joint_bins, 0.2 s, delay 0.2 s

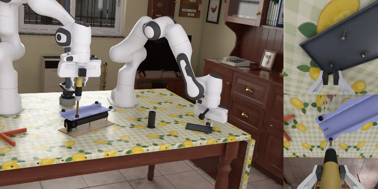R joints 51 0 -20 128 0 52 31, 506 -88 269, 0 -1 -100, 0 100 -1, 31. L joints -8 39 -21 115 22 29 69, 569 665 30, -2 4 -100, -92 -39 1, 10. Camera 2086 -572 699, -85 44 -27, 44 89 9

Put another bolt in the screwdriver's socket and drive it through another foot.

128 128 128 129 128 127 128 0 128 128 128 128 128 128 128 32
